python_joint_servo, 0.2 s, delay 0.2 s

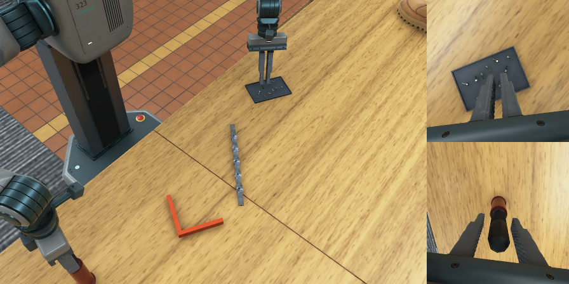R joints 117 64 -121 88 -78 84 -57, 597 -529 168, 0 0 -100, 97 -23 0, 51. L joints 86 71 -98 121 -100 62 7, 532 342 48, 22 -22 -95, -69 -72 1, 11. Torso joints 620. Base. Camera 1058 -568 1020, -39 47 -79, 76 65 0
right.servo_j([2.042, 1.117, -2.113, 1.533, -1.370, 1.469, -0.991])
right.gripper.move(0.051)
left.servo_j([1.496, 1.246, -1.717, 2.116, -1.738, 1.084, 0.130])
left.gripper.move(0.011)
torso.move(0.620)
base.move(0.000, 0.000, 0.000)

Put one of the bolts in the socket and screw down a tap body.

right.servo_j([1.994, 1.120, -2.114, 1.537, -1.387, 1.426, -1.016])
left.servo_j([1.456, 1.251, -1.724, 2.110, -1.776, 1.026, 0.117])
left.gripper.move(0.009)
